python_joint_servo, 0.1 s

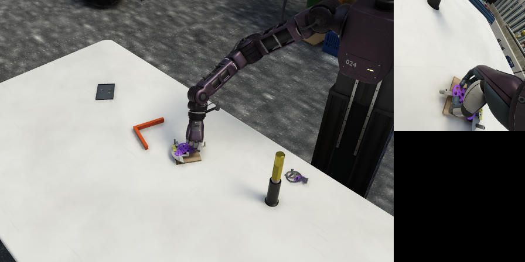R joints 4 52 -13 67 80 -50 -60, 400 -429 33, -8 -14 -99, 80 58 -14, 15, tips 15 20 90, 14 58 91, 5 37 56, -8 35 50, -18 34 46. Torso joints 771. Base. Camera 1343 287 1164, -59 -45 -66, -61 79 1
arm.servo_j([0.071, 0.906, -0.233, 1.174, 1.393, -0.868, -1.054])
arm.gripper.move(0.015)
arm.move_thumb(0.015, 0.020, 0.090)
arm.move_index(0.014, 0.058, 0.091)
arm.move_middle(0.005, 0.037, 0.056)
arm.move_ring(-0.008, 0.035, 0.050)
arm.move_little(-0.018, 0.034, 0.046)
torso.move(0.771)
base.move(0.000, 0.000, 0.000)

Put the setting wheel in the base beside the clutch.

arm.servo_j([0.047, 0.902, -0.204, 1.167, 1.439, -0.856, -1.104])
arm.gripper.move(0.012)
arm.move_thumb(0.014, 0.021, 0.090)
arm.move_index(0.014, 0.056, 0.090)
arm.move_little(-0.018, 0.034, 0.045)
